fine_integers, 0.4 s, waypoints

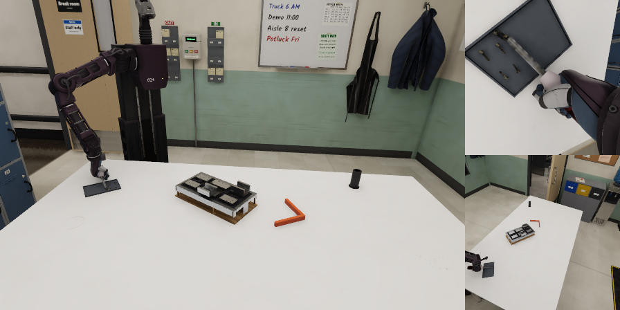R 250 -354 14, -10 72 -68, -18 -69 -70, 0, tips 30 53 86, 16 29 60, 5 28 61, -7 24 57, -18 23 56. Base. Camera 1539 -703 671, -68 61 -41, 66 75 2
24993,-35421,1436,-23290,1562,2092,0,3034,5332,8614,1640,2899,6024,516,2780,6071,-738,2372,5743,-1750,2347,5628,0,0,0

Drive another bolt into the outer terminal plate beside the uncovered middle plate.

24449,-36914,1598,-23394,-171,2793,0,2878,5515,8527,1829,3889,4728,551,3679,4572,-840,3658,4635,-1800,3430,3619,-2,-8,2
